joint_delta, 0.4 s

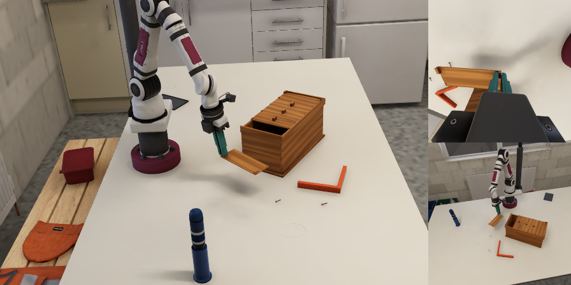R joints 40 14 132 7 39 72, 247 -154 120, 13 11 -99, -68 73 -1, 6. Camera 363 -1603 975, -8 87 -49, 100 5 -8

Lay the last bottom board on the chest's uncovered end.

R398390434397695558495
